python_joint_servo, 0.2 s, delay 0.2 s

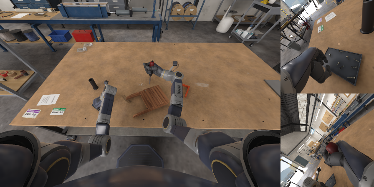R joints -11 38 27 59 77 -78 2, 599 -13 283, -23 97 4, 97 23 5, 0, tips 35 65 102, 20 38 68, 6 37 68, -9 32 64, -22 31 61. L joints -7 19 5 76 -39 -99 103, 467 310 21, 10 3 -99, 24 -97 -1, 1, tips 17 -35 106, 18 -59 108, 7 -43 74, -10 -40 66, -21 -39 59. Torso joints 607. Base. Head 0 55. Camera 106 0 698, 57 0 -82, 0 -100 0
right.servo_j([-0.185, 0.655, 0.468, 1.033, 1.338, -1.365, 0.032])
right.gripper.move(0.000)
right.move_thumb(0.035, 0.065, 0.102)
right.move_index(0.020, 0.038, 0.068)
right.move_middle(0.006, 0.037, 0.068)
right.move_ring(-0.009, 0.032, 0.064)
right.move_little(-0.022, 0.031, 0.061)
left.servo_j([-0.120, 0.337, 0.093, 1.328, -0.689, -1.722, 1.798])
left.gripper.move(0.001)
left.move_thumb(0.017, -0.035, 0.106)
left.move_index(0.018, -0.059, 0.108)
left.move_middle(0.007, -0.043, 0.074)
left.move_ring(-0.010, -0.040, 0.066)
left.move_little(-0.021, -0.039, 0.059)
torso.move(0.607)
base.move(0.000, 0.000, 0.000)
head.move(-0.001, 0.958)

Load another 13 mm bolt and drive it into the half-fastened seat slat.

right.servo_j([-0.184, 0.654, 0.465, 1.039, 1.335, -1.366, 0.034])
right.move_thumb(0.034, 0.070, 0.098)
right.move_index(0.021, 0.046, 0.055)
right.move_middle(0.005, 0.043, 0.057)
right.move_ring(-0.011, 0.041, 0.054)
right.move_little(-0.022, 0.039, 0.049)
left.servo_j([-0.125, 0.550, 0.212, 1.048, -0.683, -1.915, 2.203])
